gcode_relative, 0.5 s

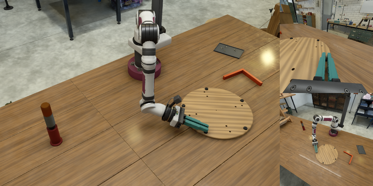R 475 -65 38, 73 62 -29, 64 -77 0, 6. Camera 895 -709 867, -59 45 -67, 60 80 1

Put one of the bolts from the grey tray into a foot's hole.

G91 G1 X0.2 Y-0.6 Z-1.5 A0.0 B0.0 C0.0 S5.2
